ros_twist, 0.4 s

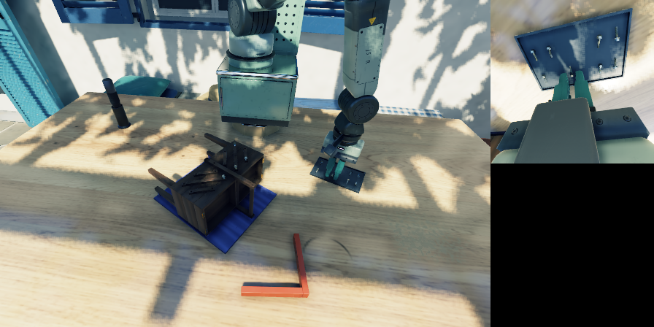R 281 258 25, 1 0 -100, 41 91 0, 13. Camera 816 61 502, -74 -9 -66, -14 99 1

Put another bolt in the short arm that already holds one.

twist: {linear: {x: 0.002, y: 0.000, z: -0.016}, angular: {x: 0.00, y: 0.00, z: 0.02}}
gripper: {position: 0.013}
